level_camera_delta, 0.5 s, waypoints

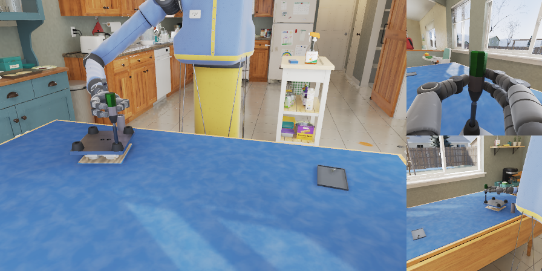R -329 304 1002, 47 0 -88, -88 0 -47, 25, tips 0 -20 173, 15 28 179, -15 27 179. Base. Camera 522, 0 38 93, 100 0 0

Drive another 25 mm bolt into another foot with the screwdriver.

R500495501500500500485t500530484i500474491m500476491 B500500500
